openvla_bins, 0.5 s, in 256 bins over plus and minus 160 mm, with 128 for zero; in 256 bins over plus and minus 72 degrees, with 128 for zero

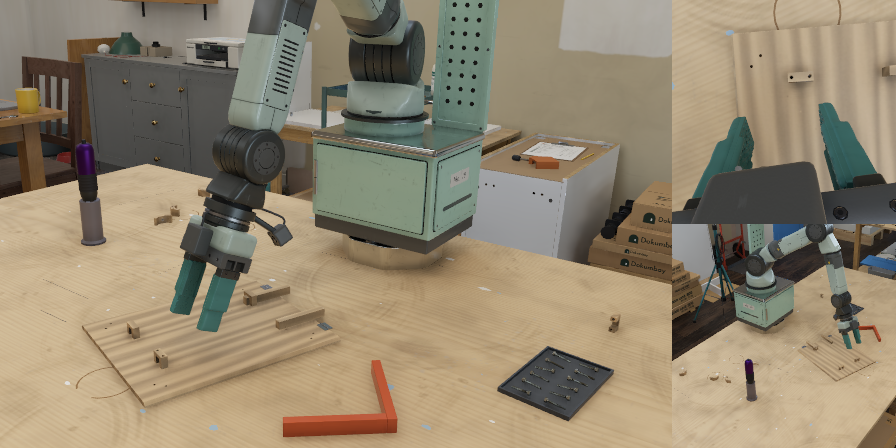R -186 118 899, -32 95 2, -68 -25 69, 56. Camera 485, 2 -95 -33

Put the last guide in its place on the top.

186 115 135 144 95 106 152
